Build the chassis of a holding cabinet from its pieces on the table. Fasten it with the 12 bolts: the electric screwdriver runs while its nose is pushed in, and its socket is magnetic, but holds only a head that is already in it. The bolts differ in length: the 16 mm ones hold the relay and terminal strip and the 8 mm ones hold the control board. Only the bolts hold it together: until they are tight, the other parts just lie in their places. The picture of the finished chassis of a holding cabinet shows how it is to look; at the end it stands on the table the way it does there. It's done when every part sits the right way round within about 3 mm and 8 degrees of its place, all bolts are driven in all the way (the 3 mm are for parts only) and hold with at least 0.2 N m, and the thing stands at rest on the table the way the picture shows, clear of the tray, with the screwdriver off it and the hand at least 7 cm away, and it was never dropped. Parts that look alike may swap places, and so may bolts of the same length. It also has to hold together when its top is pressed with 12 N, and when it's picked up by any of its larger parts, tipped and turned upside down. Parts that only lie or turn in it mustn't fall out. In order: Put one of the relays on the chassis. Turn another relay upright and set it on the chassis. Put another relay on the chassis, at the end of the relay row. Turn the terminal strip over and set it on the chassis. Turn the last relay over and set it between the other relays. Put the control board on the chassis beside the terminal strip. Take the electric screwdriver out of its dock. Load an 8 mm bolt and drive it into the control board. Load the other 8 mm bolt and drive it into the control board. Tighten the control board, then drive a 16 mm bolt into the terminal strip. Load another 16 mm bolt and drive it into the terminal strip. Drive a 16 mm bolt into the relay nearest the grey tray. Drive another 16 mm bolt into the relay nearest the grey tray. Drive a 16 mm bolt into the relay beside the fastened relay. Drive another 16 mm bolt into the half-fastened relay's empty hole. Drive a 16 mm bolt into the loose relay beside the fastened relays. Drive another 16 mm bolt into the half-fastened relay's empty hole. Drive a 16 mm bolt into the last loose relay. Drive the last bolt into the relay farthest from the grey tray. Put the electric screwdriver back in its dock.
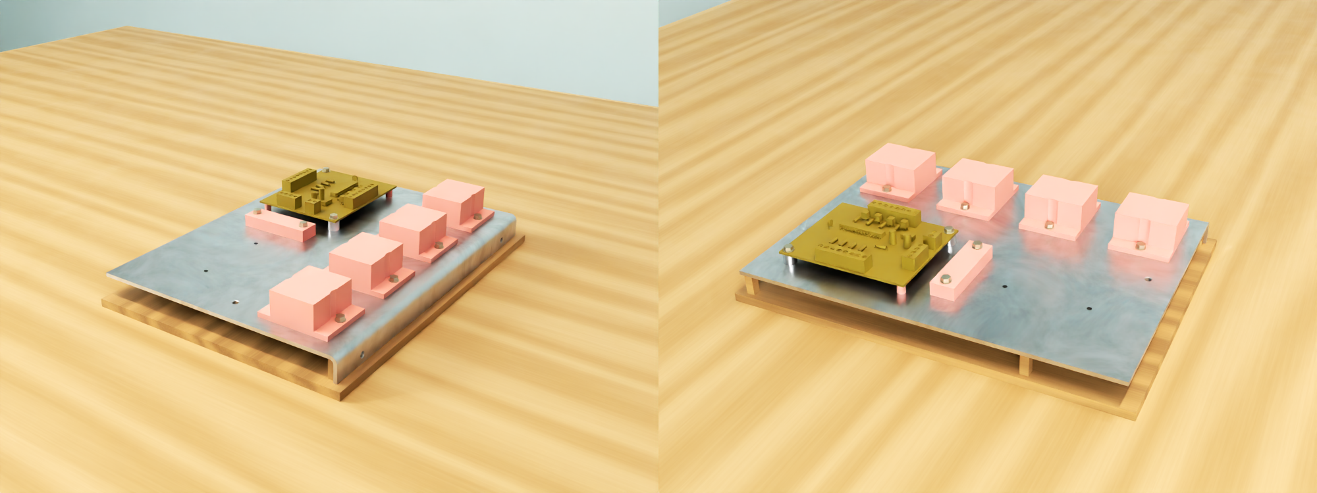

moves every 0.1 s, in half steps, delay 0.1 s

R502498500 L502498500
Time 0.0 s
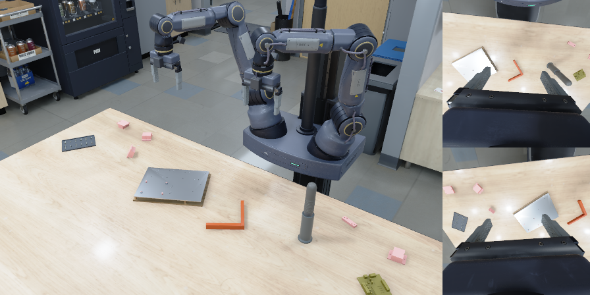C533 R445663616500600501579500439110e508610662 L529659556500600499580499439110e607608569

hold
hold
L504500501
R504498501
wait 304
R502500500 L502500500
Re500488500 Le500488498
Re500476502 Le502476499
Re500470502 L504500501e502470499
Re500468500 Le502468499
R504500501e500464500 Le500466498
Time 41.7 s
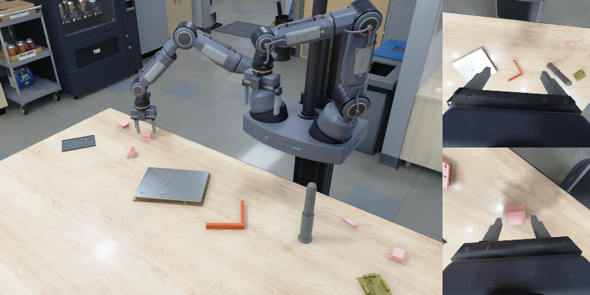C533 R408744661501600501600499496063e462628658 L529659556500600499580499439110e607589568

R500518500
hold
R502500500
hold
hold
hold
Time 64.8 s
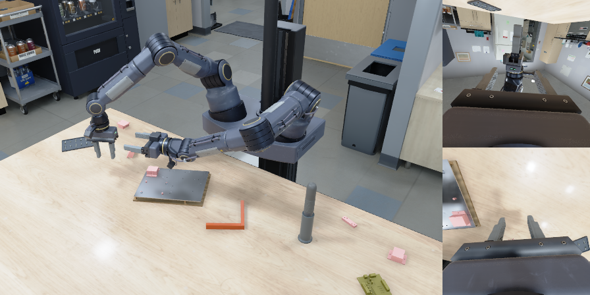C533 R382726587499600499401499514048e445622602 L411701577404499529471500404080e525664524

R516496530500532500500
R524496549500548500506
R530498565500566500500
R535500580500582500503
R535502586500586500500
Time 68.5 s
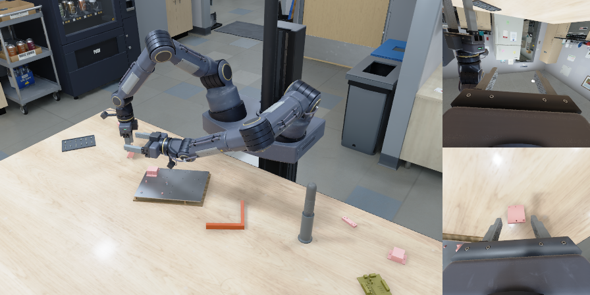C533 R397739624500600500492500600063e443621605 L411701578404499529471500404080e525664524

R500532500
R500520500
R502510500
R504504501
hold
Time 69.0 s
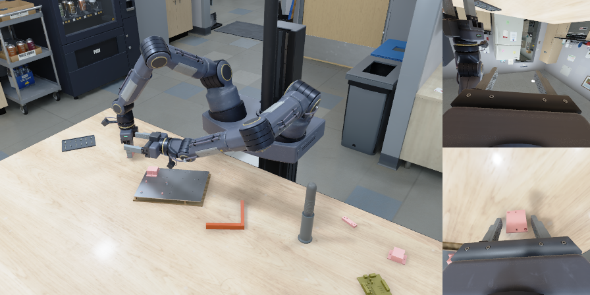C533 R397747624500600500492500600063e439626604 L411701578404499529471500404080e525664524

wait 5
R502498500500500500460
R502498500500500500460
R502498500500500500460
hold
R502498500500500500460
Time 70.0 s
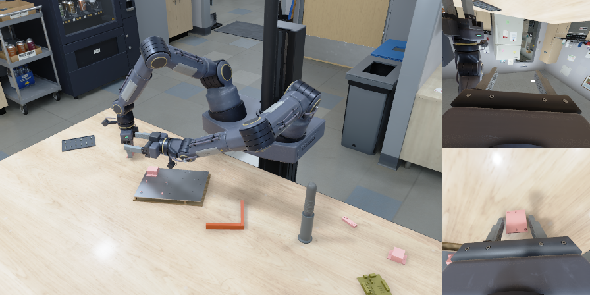C533 R397747624500600500492500600046e439626604 L411701578404499529471500404080e525664524

R502498500500500500460
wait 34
L502498500500500500503
R502492500 L507496497503500497500
R502486500 L515494495506500493494
R502476499500498500500 L529492488512502484500
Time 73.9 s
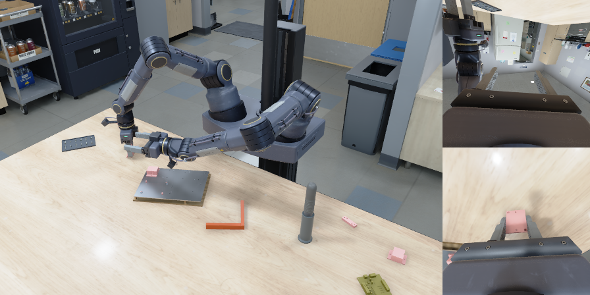C533 R397746624500600500492500600040e439626604 L412700577404500529471502404080e525663523

R504466499500496500500 L544488477520502476488
R507458496498488500500 L561482467529500466500
R512456491495476497500 L577478460535500457487
R520462484491462494500 L587478454538498449500
R526470475489446493500e510472521 L587482454539496447494
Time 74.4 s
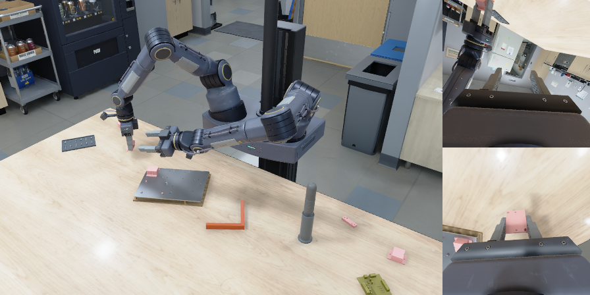C533 R399736623502600497479503598040e444619607 L427697568408522532476534409062e540652517

R530476466485432492500 L589482455539492446500
R535480463481426492500 L589480455537488445497
R535482463477422493500 L588476459535486447500
R537482465475420494500 L587476463531484448500
R535484465474424496500 L587478463529480447500
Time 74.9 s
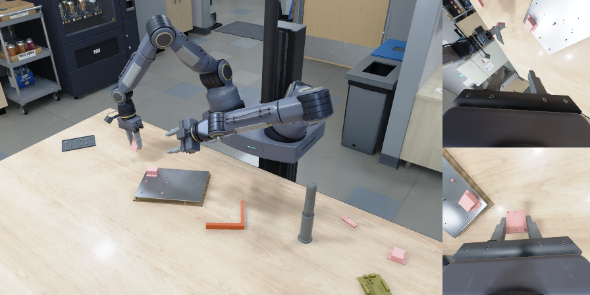C533 R408731613515598486423521560040e444611616 L451692556424553536513568428053e565635516

R533486465474428498500 L585478460527478447500
R535484463471426499500 L577484460523478452500
R539482464467424502500 L558494470518480459503
R539482464464424504500 L537504484511486470500
R539484464462426505500 L517510496506492481500
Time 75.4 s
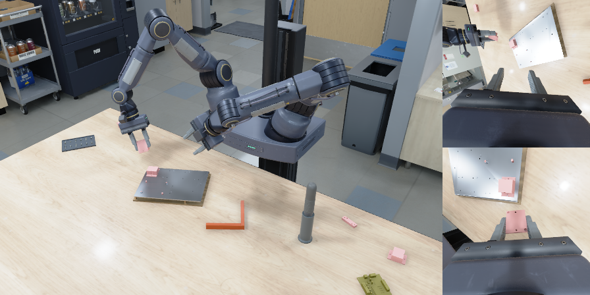C533 R418727604530592475405527488040e441607626 L470689546444574537555566450053e576618526

R538484462457426507500 L504512501505494489500
R536484461455426508500 L497512503503498495503
R533486463454428512500 L497510503500500500495
R535486465454432512500 L500504502
R536486467452436513500
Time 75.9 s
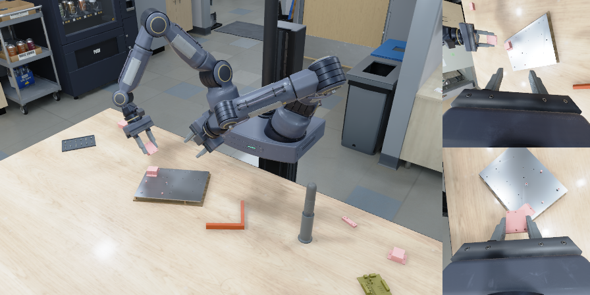C533 R427723593544583465437501423040e437608634 L471692547448577538561564453056e573617527

R536484469452440513500 L502498500500500500505
R536482467451442515500
R535482463446440518500
R536480461442440519500
R536480461440442521500
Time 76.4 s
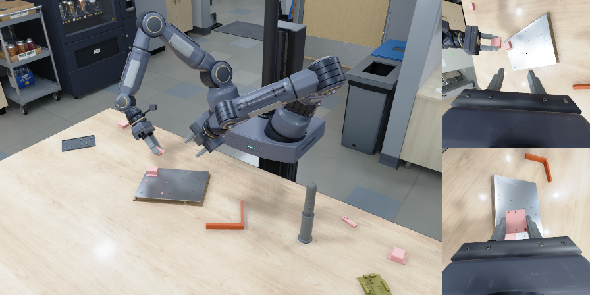C533 R436719583556571457492453412040e432611640 L471692547448577538561564454051e573617527

R537482463439446523500e482520508
R537486463437448524500
R535486463439452525500
R533480465439456525500
R532478466436458526500
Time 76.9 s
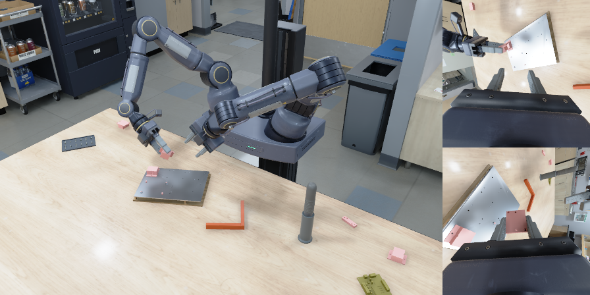C533 R445715573565556450540418460040e426617643 L471692547448577538561564454051e573617527

R532478466434460528500
R536478467430462529500
R539478466427462530500
R537480465429466531500
R535480465429470531500
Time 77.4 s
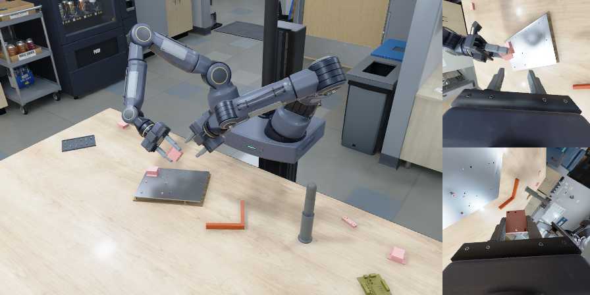C533 R455709562573540444564430533040e419626647 L471692547448577538561564453051e573617527

R532480468429476531500
R531480472434478530500
R528484476441482525500
R522488474450486521500
R517492481461490518500
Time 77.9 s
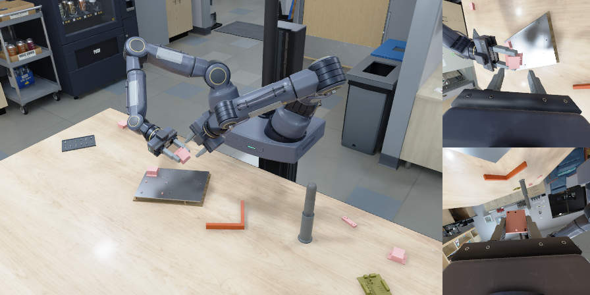C533 R463705554577523441563483575040e412640650 L471692547448577538561564454051e573617527

R511494490474494513500
R507496497486496505500
hold
R502498500500500500500
hold
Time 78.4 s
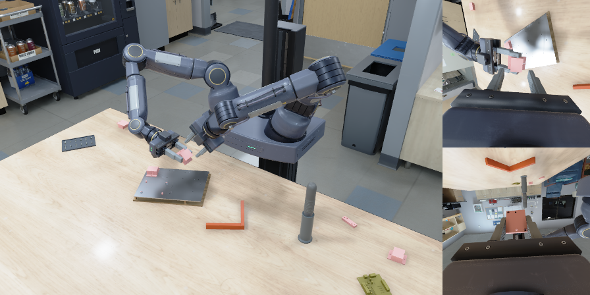C533 R465704551578519441560501580040e410647650 L471692547448577538561564453051e573617527

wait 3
L500500502
L497504503
L495510505
L489516510498500500500
L487522513
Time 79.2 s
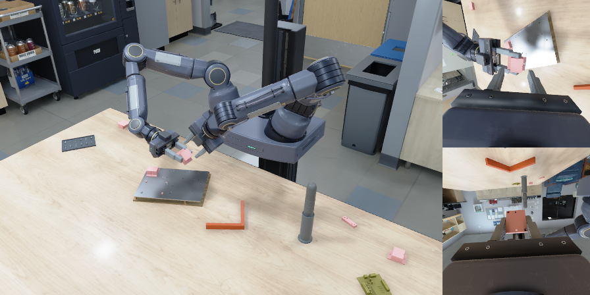C533 R465704551578519441560500580040e410647650 L470693547448577538561564454051e572618526

L484526517e476516488
L481528518500498502500
L481530518
L484526515
L489518510
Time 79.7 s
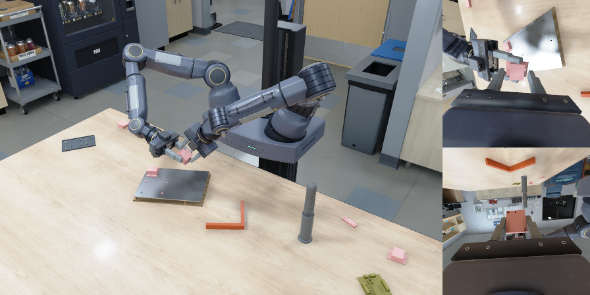C533 R465704551578519441560500580040e410647650 L465701551448577537561564453051e565621524

L494508507
L500502502
hold
L502500500500500500460
L502500500500500500460
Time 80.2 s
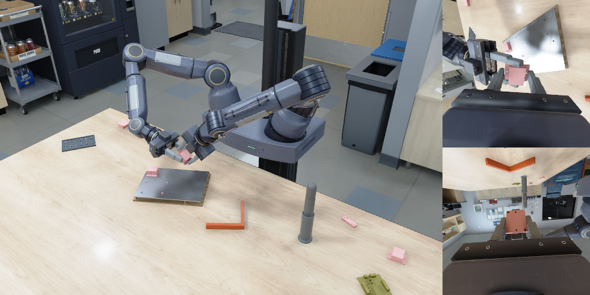C533 R465704551578519441560500580040e410647650 L463703552448577537561564453051e562622524

L502498500500500500460
hold
L501498502500500500460
L501498502500500500466
hold
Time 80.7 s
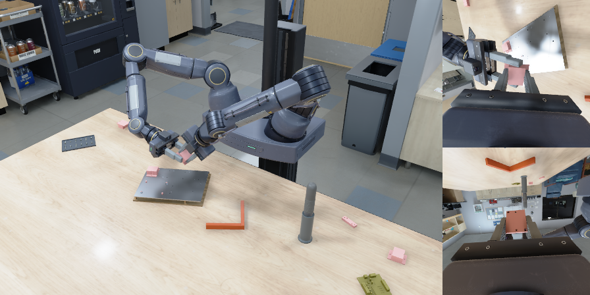C533 R465704552578519441560500580040e410647650 L463704552448577537562563454032e562622524

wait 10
R504500501500500500518
hold
hold
hold
hold
R502498500
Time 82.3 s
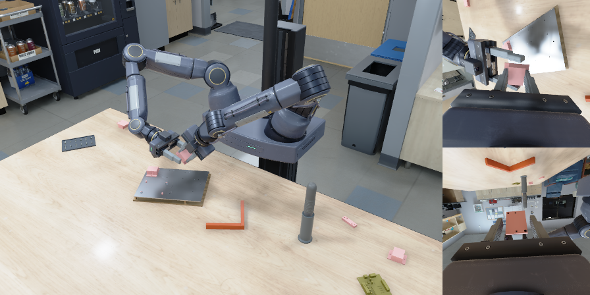C533 R465704552578519441560500580058e410647650 L463703553448577537562564454032e562622524

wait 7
L502498500
R497498505 L504494499
R491496510 L506492499498502500500
R481494518501500502500 L509494504492508498500
R471492526505500503500e509468514 L508502510484516496500
R458498538512502509500 L503514521475528494500
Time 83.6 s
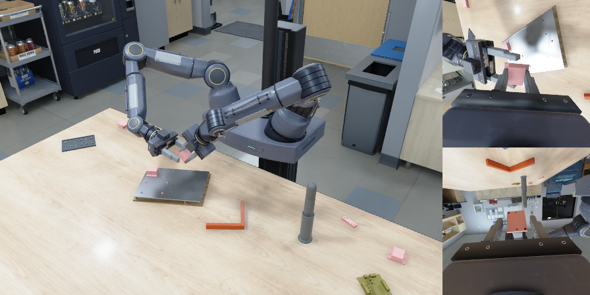C533 R462703553578519441560500580058e411645652 L464703553450578536561562450032e562621525

R448504547523504516500 L500526535465540490500
R437514557536508523500 L495544550456552486500
R435522569549510530500 L488556561452560485500
R428526578559514536500 L484560562455566481500
R424526581564518544500 L484560558460566478500e385524551
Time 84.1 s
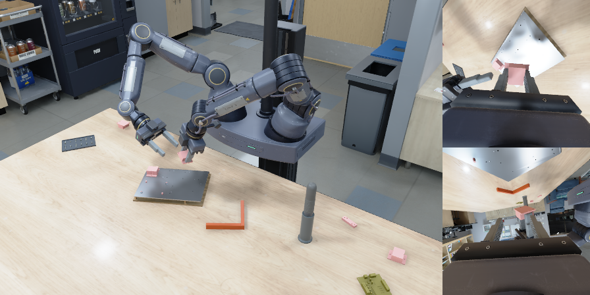C533 R447706567569548446566490575058e419625657 L462712564471593524537533413032e543617533

R422522580563522547500 L488560551466558480500
R425520575559524547500 L492558541472548481500
R428518572555526546500 L494552534481536485500
R429516566551524547500 L497540524488524491500
R439514558541520543500 L499526514495512497500
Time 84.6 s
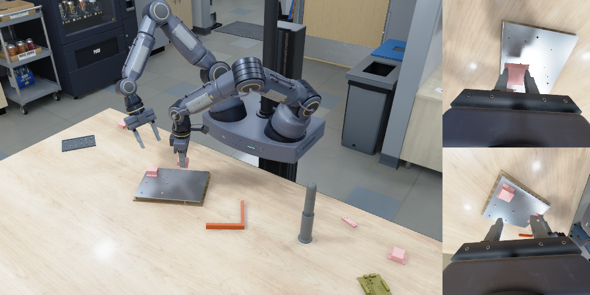C533 R425712589530592476586485549058e438604652 L457728577497600503491502400032e517625547

R452512548533518534500 L499516506
R467510535523514524500 L501508504
R480506522515508516500 L501502502
R493502511
R501500504
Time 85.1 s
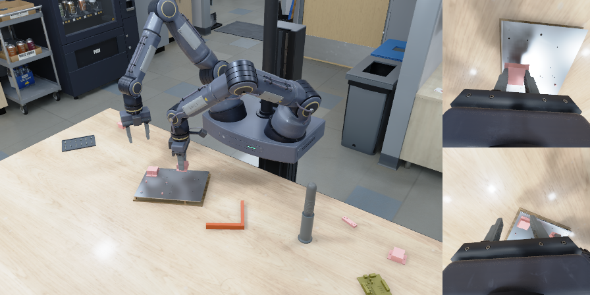C533 R413715601501600500594499534058e444600645 L457733579499600500485500401032e513627549

hold
hold
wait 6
L504502501
L504506501
L504514501e493514496
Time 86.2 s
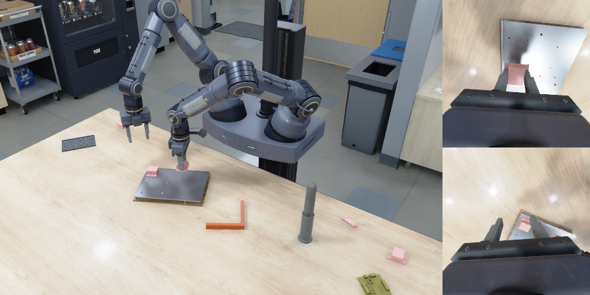C533 R413715601500600501594499534058e444600645 L457733579499600501486500401032e513627549

L504522501498500500500
L502528500
L501530502
L502524500
L504518501
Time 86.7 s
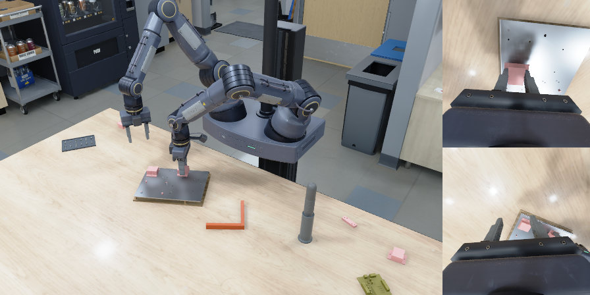C533 R413715601500600501594499534058e444599645 L457740579499600500486500401032e510631549

L504512501
L504506499
hold
hold
hold
hold
